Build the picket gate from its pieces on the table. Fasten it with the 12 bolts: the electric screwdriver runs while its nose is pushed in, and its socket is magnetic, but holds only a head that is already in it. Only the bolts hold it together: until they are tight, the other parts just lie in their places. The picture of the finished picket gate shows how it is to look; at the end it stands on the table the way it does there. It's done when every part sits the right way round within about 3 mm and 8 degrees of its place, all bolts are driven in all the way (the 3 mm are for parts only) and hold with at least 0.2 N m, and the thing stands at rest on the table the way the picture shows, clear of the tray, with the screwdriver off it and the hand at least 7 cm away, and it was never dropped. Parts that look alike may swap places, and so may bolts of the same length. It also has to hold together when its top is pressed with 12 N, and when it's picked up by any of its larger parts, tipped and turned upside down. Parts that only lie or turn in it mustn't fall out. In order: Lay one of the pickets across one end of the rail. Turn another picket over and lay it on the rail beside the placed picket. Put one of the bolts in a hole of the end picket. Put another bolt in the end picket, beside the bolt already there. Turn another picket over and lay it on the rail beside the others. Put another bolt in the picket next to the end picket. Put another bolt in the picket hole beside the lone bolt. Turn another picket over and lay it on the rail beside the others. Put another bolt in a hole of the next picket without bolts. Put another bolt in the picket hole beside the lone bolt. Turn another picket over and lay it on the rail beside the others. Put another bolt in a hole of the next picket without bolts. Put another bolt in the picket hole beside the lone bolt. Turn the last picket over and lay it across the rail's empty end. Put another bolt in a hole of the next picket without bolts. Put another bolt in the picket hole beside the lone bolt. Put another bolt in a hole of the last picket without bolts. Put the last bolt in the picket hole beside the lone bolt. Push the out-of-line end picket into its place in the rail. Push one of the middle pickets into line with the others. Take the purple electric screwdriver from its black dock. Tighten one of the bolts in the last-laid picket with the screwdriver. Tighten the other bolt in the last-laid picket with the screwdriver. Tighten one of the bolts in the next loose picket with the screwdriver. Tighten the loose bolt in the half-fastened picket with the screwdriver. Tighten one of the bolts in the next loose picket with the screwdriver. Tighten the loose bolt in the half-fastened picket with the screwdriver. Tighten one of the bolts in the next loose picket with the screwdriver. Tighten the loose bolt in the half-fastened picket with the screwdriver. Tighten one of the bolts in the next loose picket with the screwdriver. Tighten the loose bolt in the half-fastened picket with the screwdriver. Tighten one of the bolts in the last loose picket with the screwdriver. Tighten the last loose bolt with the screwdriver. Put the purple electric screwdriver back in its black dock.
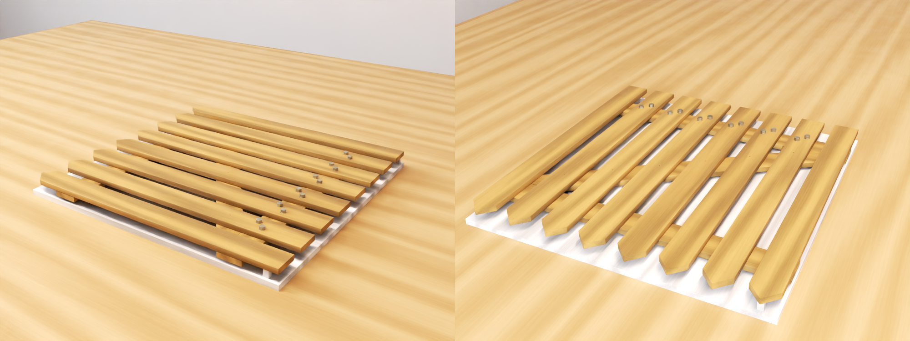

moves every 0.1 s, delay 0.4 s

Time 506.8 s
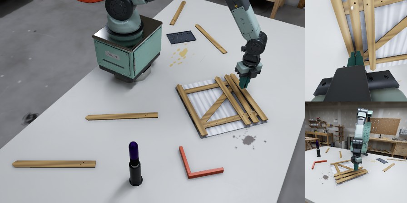C546 R598724488500600502404500473005e548605507

R504504462500499500500
R504506467
R502508474
R501507483
R501506491
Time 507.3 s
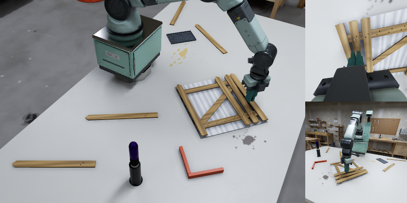C546 R601724465500600501404500472005e547614494

R501504496
hold
hold
R500500500
hold
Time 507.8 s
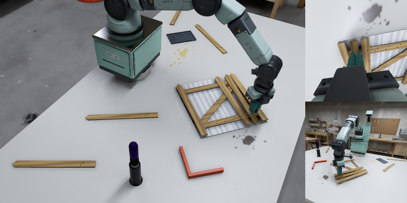C546 R602728455500600501404500472005e546620489

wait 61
R500501500
R500503500
R500504500
R500504500
hold
hold
hold
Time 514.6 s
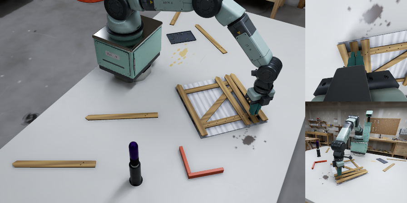C546 R602729455500600501404500472005e547621489

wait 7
R500502500
R500503500
R500504500
R500503500
R500503500
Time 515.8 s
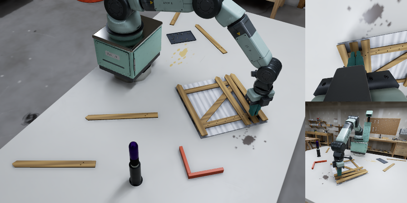C546 R602730455500600501404500472005e547622489

R500503500
R500504500
R500504500
R500504500
R500504500
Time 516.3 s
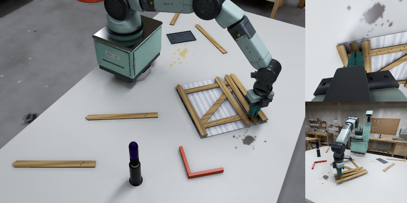C546 R602731455500600501404500472005e547623488

hold
hold
hold
hold
hold
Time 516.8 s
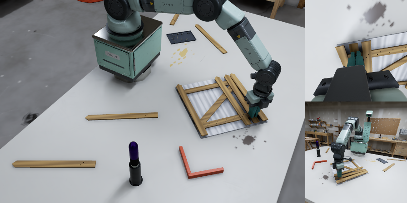C546 R602733455500600501404500472005e547624488

hold
hold
hold
hold
hold
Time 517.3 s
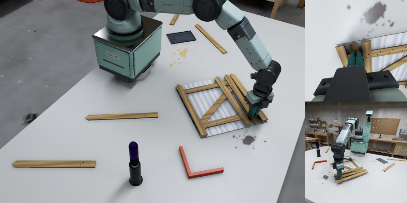C546 R602733455500600501404500472005e547624488

R500502500
R499500500
R499499500
hold
R500499500500500500515
R500500500500500500506
hold
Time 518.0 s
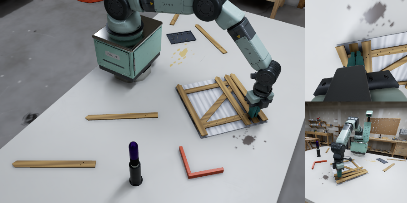C546 R602732455500600501404500472005e547624488

hold
R500500500500500500496
hold
hold
hold
